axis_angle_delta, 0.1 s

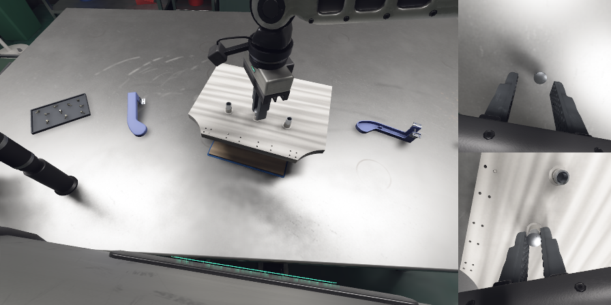R 429 -11 872, 0 -1 -100, 91 41 -1, 16. L 225 630 799, 0 0 -100, 71 -70 0, 40. Base. Head 8 58. Camera 108 10 1200, 52 7 -85, 14 -99 0

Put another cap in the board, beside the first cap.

right position: 0.0 0.0 -0.2; gripper: 1.0
left position: 0.0 0.0 0.0
base: 0.0 0.0 0.0
